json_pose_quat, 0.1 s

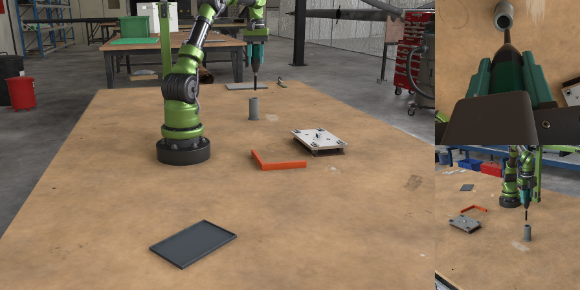R 325 385 1003, 0 0 -100, 96 -29 0, 34. Camera -70 -1216 1199, 14 94 -32, 99 -15 -2
{"arm": {"position": [0.325, 0.385, 1.003], "rotation": [0.000, 0.802, 0.598, -0.003], "gripper": 0.034}}

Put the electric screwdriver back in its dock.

{"arm": {"position": [0.320, 0.393, 0.993], "rotation": [0.001, 0.795, 0.607, -0.003], "gripper": 0.000}}
